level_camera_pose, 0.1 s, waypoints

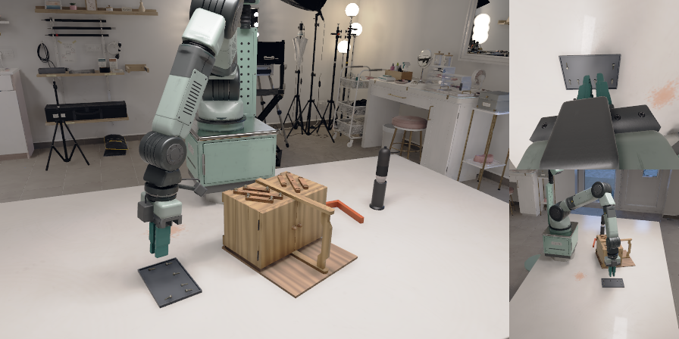R -202 465 726, -9 99 -8, -67 0 74, 12. Camera 549, 1 35 94, 100 -2 0
R450616432491599492433500574012

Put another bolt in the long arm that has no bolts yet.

R453627434496600497445500583012
